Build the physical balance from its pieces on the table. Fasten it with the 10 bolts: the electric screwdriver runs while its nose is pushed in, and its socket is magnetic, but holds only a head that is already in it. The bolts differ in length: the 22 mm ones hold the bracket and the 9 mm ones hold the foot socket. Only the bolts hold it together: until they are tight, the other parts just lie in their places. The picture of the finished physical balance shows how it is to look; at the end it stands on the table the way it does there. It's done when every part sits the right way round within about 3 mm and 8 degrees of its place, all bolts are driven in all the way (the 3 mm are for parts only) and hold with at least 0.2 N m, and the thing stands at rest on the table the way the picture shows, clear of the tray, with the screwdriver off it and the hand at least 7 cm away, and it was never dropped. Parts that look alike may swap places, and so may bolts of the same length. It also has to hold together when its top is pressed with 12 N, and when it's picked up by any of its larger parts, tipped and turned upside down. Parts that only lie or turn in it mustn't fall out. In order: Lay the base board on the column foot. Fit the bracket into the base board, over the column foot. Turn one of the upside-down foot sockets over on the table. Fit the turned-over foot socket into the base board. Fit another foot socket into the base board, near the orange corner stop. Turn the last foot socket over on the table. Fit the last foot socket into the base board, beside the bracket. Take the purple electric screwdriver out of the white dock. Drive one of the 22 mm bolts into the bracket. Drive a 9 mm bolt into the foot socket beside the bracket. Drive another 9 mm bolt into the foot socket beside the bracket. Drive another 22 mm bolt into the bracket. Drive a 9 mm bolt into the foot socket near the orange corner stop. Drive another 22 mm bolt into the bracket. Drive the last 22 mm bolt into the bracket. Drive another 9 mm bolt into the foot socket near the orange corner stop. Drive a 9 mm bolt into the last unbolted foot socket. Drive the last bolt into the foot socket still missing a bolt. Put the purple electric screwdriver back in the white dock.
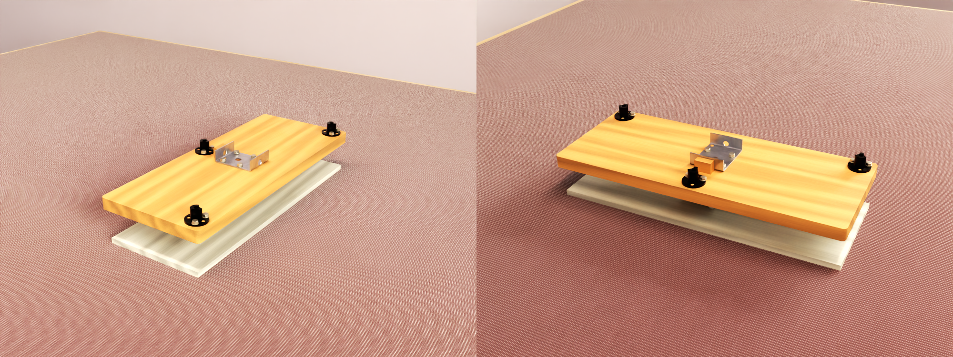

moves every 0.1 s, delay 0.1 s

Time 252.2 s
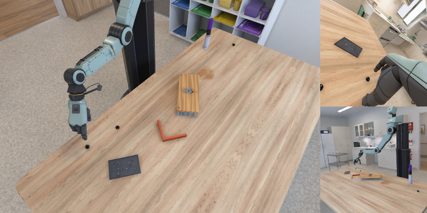C551 R415707383495600504506505400054t519505649i520605650m508552589r487549579e450645487

R547499506504493497500t500511500i500489500
R548499507504493497500t500511500i500489500
R549499507504493496500t500510500i500489500
R549499508504493496500t500509500i500490500
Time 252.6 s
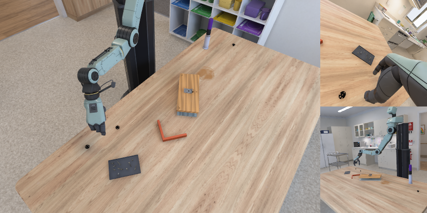C551 R436707387499600510517510402034t519518649i520591650m508552589r487549579e459650490

R547499509504493496500t500509500i500495500
R547500510504493496500t500499500i500499500
R547500511504493496500t501507499i501491499m500500499r500500499
R546501513504493497500t501517496i502480495m500500496r500500496
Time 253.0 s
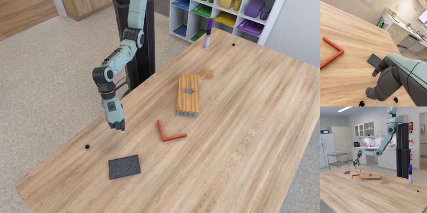C551 R457707392502599515528514405025t520524649i520584650m508552589r487549579e466654493

R546500514503493497500t502526493i504473492
R546500515503494496500t499498501i499507501m499500502r500500502
R546500515504494496500m500500503
R545500515504493496500m500500503
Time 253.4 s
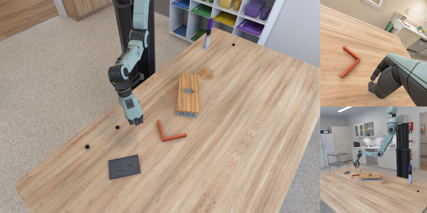C551 R478707399505598520538517409012t520534648i521578649m508552589r487548579e473657498

R544499516504493497500m500500501
R544499517504494497500
R544498517504494496500
R545498519504493496500
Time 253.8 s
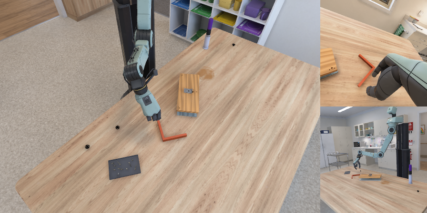C551 R497706407506596526548520415020t519528649i520583650m508552589r487549580e479659501

R545499521503493497500
R544499521503494497500
R543498522504494496500
R543498523504494496500
